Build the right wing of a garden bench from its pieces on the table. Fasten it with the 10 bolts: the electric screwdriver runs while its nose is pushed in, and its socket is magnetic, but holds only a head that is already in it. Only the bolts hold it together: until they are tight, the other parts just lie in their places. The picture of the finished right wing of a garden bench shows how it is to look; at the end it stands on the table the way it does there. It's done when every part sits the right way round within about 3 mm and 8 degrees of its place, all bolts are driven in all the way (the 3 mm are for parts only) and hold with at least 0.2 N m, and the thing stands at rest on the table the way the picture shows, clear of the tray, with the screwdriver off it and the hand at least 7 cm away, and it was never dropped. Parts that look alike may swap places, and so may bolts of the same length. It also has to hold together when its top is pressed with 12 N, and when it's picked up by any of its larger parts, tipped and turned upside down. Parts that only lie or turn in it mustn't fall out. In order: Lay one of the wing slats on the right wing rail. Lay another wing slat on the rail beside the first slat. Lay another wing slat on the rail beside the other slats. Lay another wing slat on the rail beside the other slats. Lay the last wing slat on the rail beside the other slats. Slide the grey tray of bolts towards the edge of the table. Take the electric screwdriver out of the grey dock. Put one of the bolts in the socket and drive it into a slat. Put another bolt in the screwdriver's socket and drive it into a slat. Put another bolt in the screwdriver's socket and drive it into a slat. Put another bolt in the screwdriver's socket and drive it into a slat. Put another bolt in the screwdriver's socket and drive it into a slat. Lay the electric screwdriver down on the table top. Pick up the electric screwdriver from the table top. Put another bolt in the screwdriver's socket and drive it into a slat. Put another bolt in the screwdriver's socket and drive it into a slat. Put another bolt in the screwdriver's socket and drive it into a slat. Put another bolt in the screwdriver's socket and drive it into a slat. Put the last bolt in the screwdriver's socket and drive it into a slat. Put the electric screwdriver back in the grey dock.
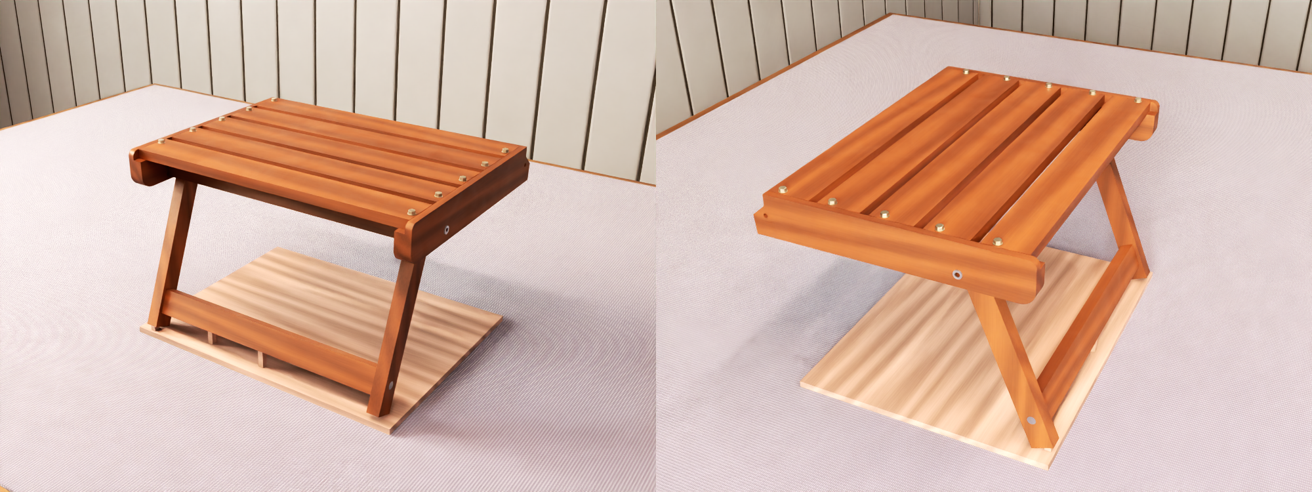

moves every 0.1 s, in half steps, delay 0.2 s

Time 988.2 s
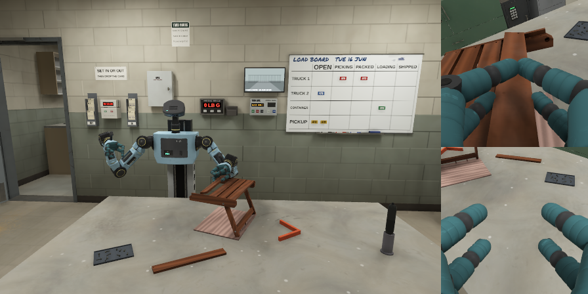C510 R341580637562534429425500434045t518469631i519531631m481531631r481469631e310628715 L495600578465520408412526539000t519509627i519496626m481476631r481523631e515626695

L499498498
L499498498
hold
L498498501
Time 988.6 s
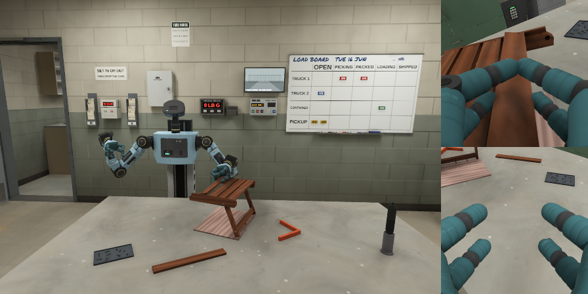C510 R341580637562534429425500434045t518469631i519531631m481531631r481469631e310628715 L495601577465520408412526539000t519509627i519496626m481476631r481523631e515626695

hold
Lt500496499i500504498m500523492r500478492
Lt500497499i500503499m500522492r500479492
Lt500498500m500521493r500480493
Lt500499500i500501500m500518494r500482494
Lt500501501i500499501m500516495r500484495
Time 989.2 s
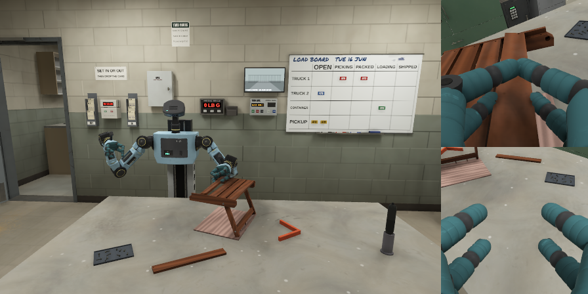C510 R341580637562534429425500434045t518469631i519531631m481531631r481469631e310628715 L494601577465520408412526539000t519508628i519497626m481479631r481520631e515626695

Lt500509503i500487505m500505500r500495500
Lt500509503i500487505m500506500
Lm500508500r500493500
Lr500493499
L500500500i500498501m500503499r500497499
hold
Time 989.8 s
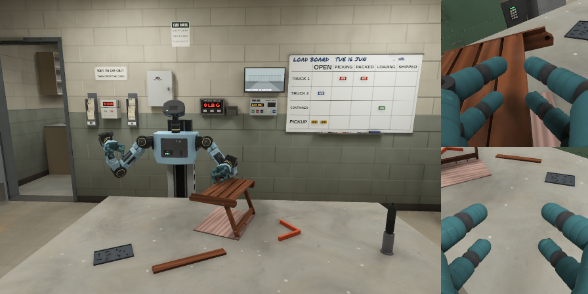C510 R341580637562534429425500434045t518469631i519531631m481531631r481469631e310628715 L494601576465520408412526539015t519516631i519485630m481484631r481516631e515626695

Lm500499500
Lr500501500
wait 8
L498498501
hold
hold
hold
hold
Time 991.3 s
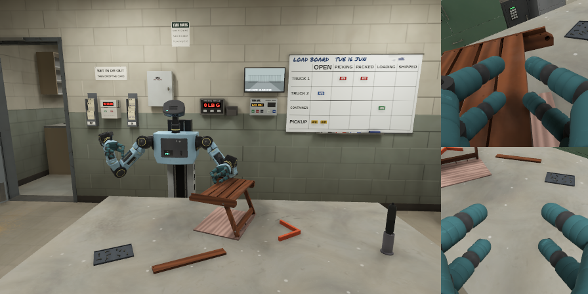C510 R341580637562534429425500434045t518469631i519531631m481531631r481469631e310628715 L494601576465520408412526539016t519516631i519484631m481484631r481516631e515626694

hold
hold
hold
hold
hold
hold
hold
L500498500
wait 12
L498500501
hold
hold
L501498502
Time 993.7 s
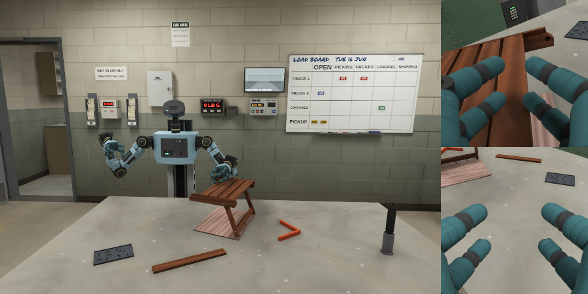C510 R341580637562534429425500434045t518469631i519531631m481531631r481469631e310628715 L494601576465520408412526539016t519516631i519484631m481484631r481516631e514626694

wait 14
L500498500
hold
hold
hold
hold
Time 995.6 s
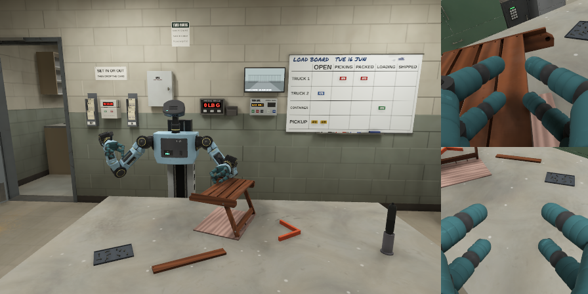C510 R341580637562534429425500434045t518469631i519531631m481531631r481469631e310628715 L494601576465520408412526539016t519516631i519484631m481484631r481516631e514626694

L499500503
hold
L499502503
L501504502498500501500
L501506502
L500508500498498501500
L500508500498498501500
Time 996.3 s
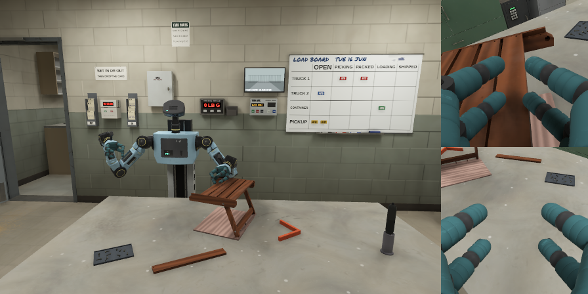C510 R341580638562534429425500434045t518469631i519531631m481531631r481469631e310628715 L494601576465519408412526539016t519516631i519484631m481484631r481516631e514626694

Lr500500501
L501504502498500501500
hold
hold
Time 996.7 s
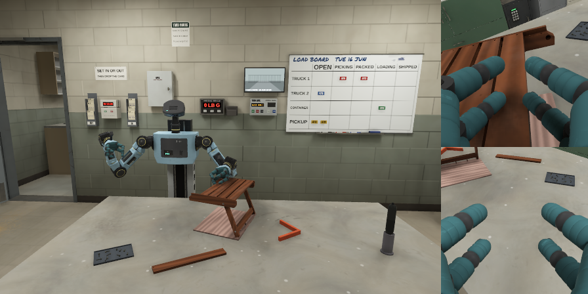C510 R341580638562534429425500434045t518469631i519531631m481531631r481469631e310628715 L494602575466518408411526538016t519516631i519484631m481484631r481516631e513627695

hold
hold
hold
hold
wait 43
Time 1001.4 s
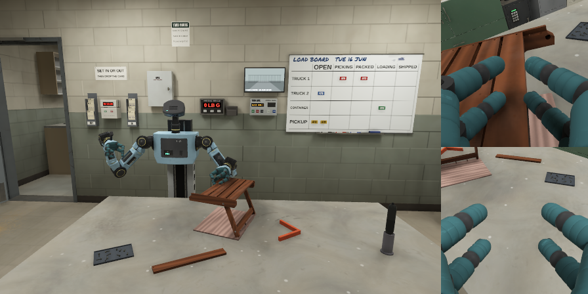C510 R341580637562534429425500434045t518469631i519531631m481531631r481469631e310628715 L494603575466518408411526538016t519516631i519484631m481484631r481517632e513627695

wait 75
L499496503t500501500i500499500m500498500r500501499
L498490501
L498484501i500498501
L497472503t500505500i500495500m500495500r500505500
L497460508t500502500i500498500m500499500r500502500
L493452520502504499500t500508501i500492500m500492500r500508501
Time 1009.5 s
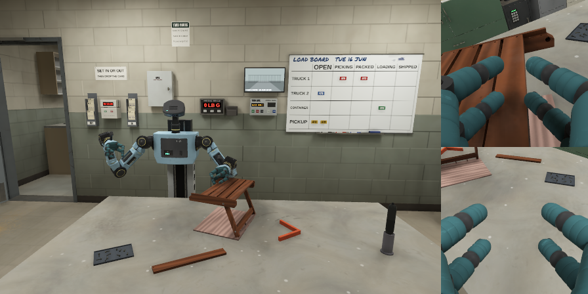C510 R341580637562534429425500434045t518469631i519531631m481531631r481469631e310628715 L493600575466518408411526538019t519518631i519482631m481482631r481518631e514627694

L488446533505508502500t500504500i500496500m500497500r500503500
L482448555508512503500t500508500i500491500m500491500r500508500
L478456576511518506500t500502500i500497500m500498500r500503500
L471466597514522507500t500506500i500494500m500493500r500507500
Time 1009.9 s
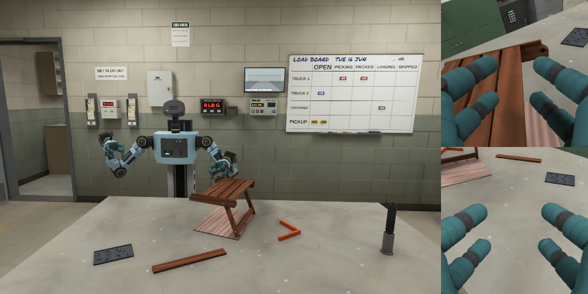C510 R341580637562534429425500434045t518469631i519531631m481531631r481469631e310628715 L492592580463520409412524541032t519525631i519476631m481476631r481524631e516624694

L467470609516526506500t500501500i500499500m500499500r500502500
L465474614516528508500t500504500i500495500m500495500r500505500
L463476615518528508500
L465476614520528507500i500497500
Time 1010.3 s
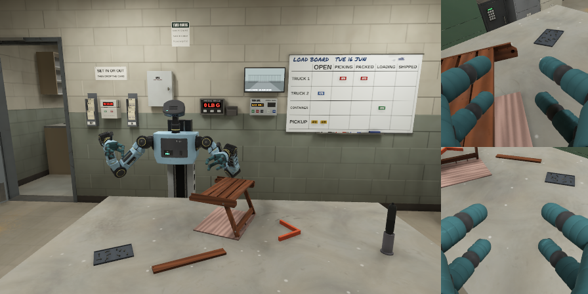C510 R341580638562534429425500434045t518469631i519531631m481531631r481469631e310628715 L486587597450525417418517554040t519529631i519472631m481472631r481528631e520624700

L465476614520528507500
L467478607519528505500
L469480597518526506500
L477484579513520505500
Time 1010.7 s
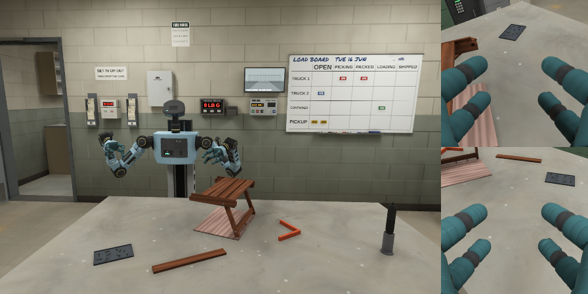C510 R341580638562534429425500434045t518469631i519531631m481531631r481469631e310628715 L480583617438531428426507567045t519531631i519469631m481469631r481531631e522624706

L483488557510516504500
L489492535
L494496518
hold
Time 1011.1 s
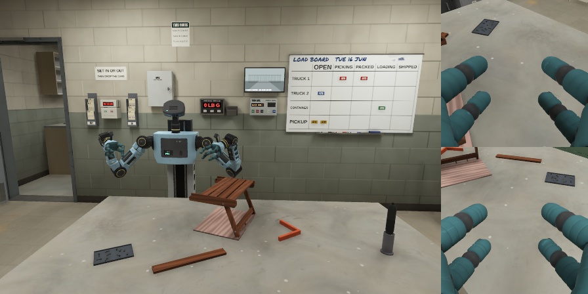C510 R341580638562534429425500434045t518469631i519531631m481531631r481469631e310628715 L476581628430534437433501574045t519531631i519469631m481469631r481531631e523624707

hold
hold
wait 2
B500502501
B501509504
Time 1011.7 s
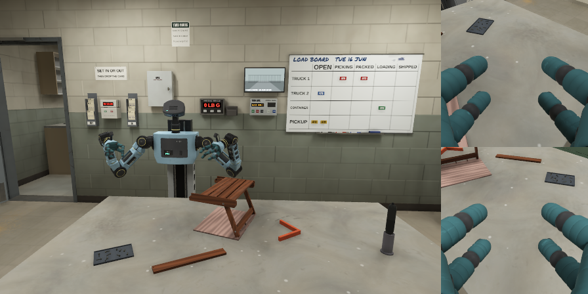C510 R341580637562534429425500434045t518469631i519531631m481531631r481469631e310628715 L476581628430534438434500575045t519531631i519469631m481469631r481531631e523624707

B503520510
B505531516
B506542521
B507551525
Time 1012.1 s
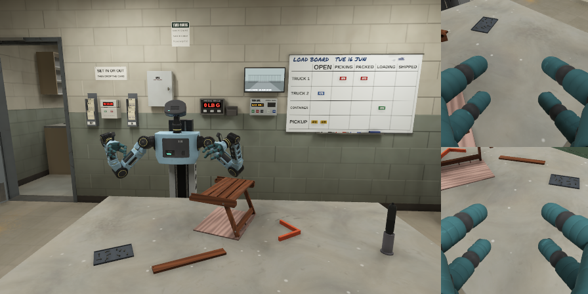C510 R351580634564533431427500432045t518469631i519531631m481531631r481469631e319628710 L486580629432534436432500573045t519531631i519469631m481469631r481531631e532624709

B507557528
B508561530
B508564531
B508564532
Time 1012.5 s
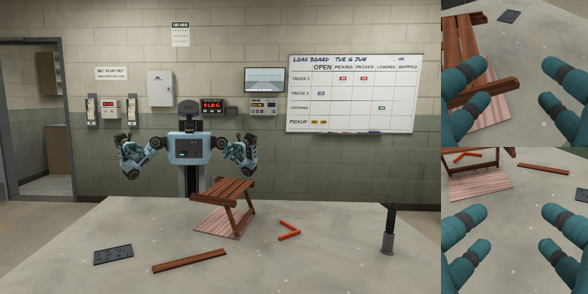C510 R385580625570534436433500426045t518469631i519531631m481531631r481469631e346628698 L520581631437534430426500567045t519531631i519469631m481469631r481531631e558624714

B508562531
L500498504 B508557528
B507550525
B505541521
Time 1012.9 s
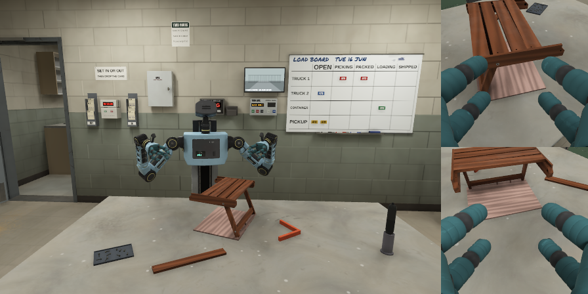C510 R424580618575534443440500420045t518469631i519531631m481531631r481469631e377628687 L558581636444534425420500560045t519531631i519469631m481469631r481531631e587624723

B504532516
B503521510
hold
hold
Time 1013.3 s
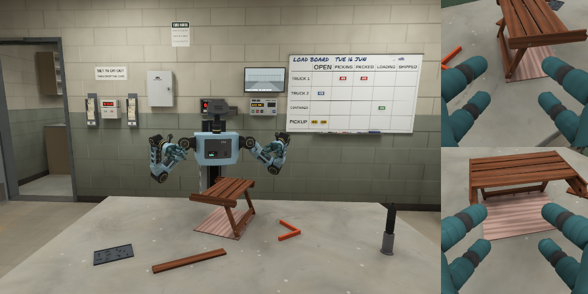C510 R444580616578534447444500417045t518469631i519531631m481531631r481469631e394628683 L578581641447534422417500556045t519531631i519469631m481469631r481531631e602624729

hold
hold
hold
hold
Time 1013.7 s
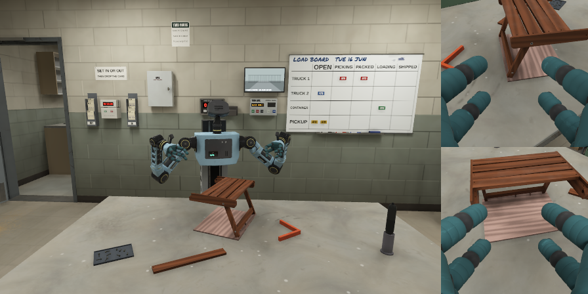C510 R443580615578534447444500417045t518469631i519531631m481531631r481469631e394628682 L576581641448534422417500556045t519531631i519469631m481469631r481531631e602624729

hold
hold
hold
hold
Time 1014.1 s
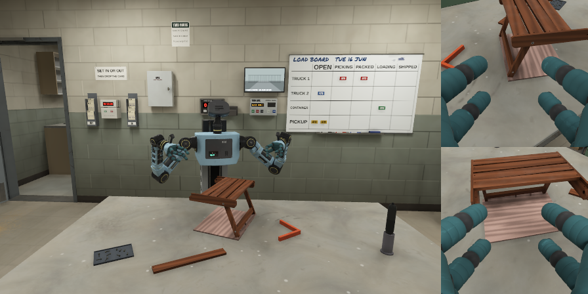C510 R444580615578534447444500417045t518469631i519531631m481531631r481469631e394628682 L577581641448534422417500556045t519531631i519469631m481469631r481531631e602624729

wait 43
R503500501501500497500
R506504498504502494500i500499500r500501500
R511508495512502488500t500504499i500494499m500494499r500506499
R518512490518504482500t500507499i500488498m500489498r500512498
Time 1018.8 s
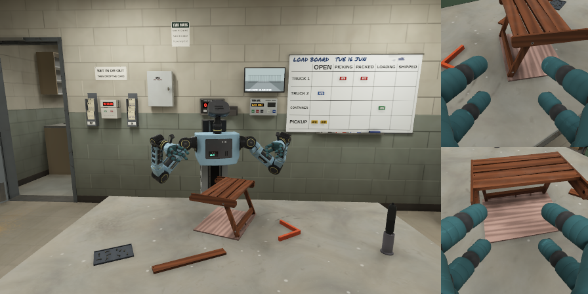C510 R444580615578533447444501417045t518469631i519531631m481531631r481469631e395628683 L577581641448534422417500556045t519531631i519469631m481469631r481531631e602624729

R525516487523506477500t500513497i500480495m500480495r500519495
R532520484527508471500t500514497i500480494m500480494r500520494
R534520484531508470500t500498502i500505502m500505502r500495502
R536522483532506467500t500493503m500511504
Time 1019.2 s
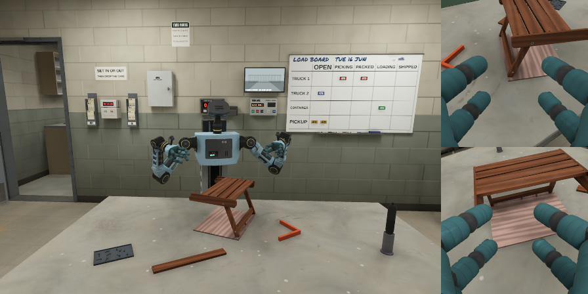C510 R447582613580531449443516420023t518478629i519518629m481518629r481482629e397630683 L577581641448534422417500556045t519531631i519469631m481469631r481531631e602624729

R536522483532506467500i500514504
R534522484533506469500
R534522484533506469500t500499500
R534522484534504468500m500501500r500499500
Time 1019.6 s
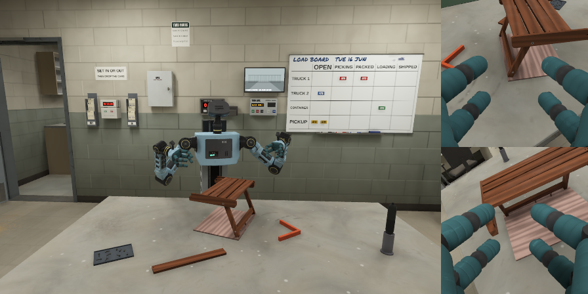C510 R454586610584525451445541427033t518475631i519524631m481524631r481476631e402634683 L577581641448534422417500556045t519531631i519469631m481469631r481531631e602624729

R534524484534504468500
R534524484535504470500
R536524483535502470500
R536522483535502470500
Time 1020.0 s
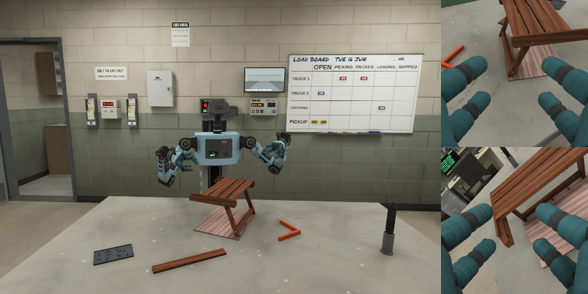C510 R460590607586519453453565440035t518474631i519526631m481526631r481474631e407636684 L577581641448534422417500556045t519531631i519469631m481469631r481531631e602624729

R535522481535502470500
R535522481535500470500
R534524482536500472500
R536524483536500472500
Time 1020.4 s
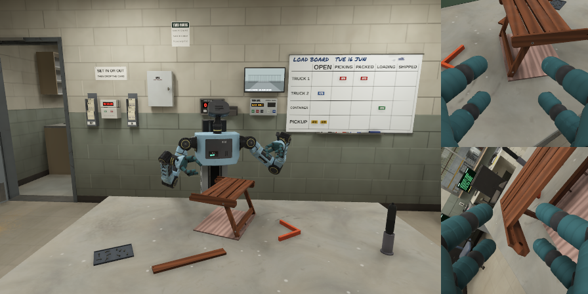C510 R466594603589513456466583456036t518474631i519526631m481526631r481474631e413639684 L577581641448534422417500556045t519531631i519469631m481469631r481531631e602624729

R534522484536500472500
R534522484536498472500
R534522484534496473500
R536522483533496475500
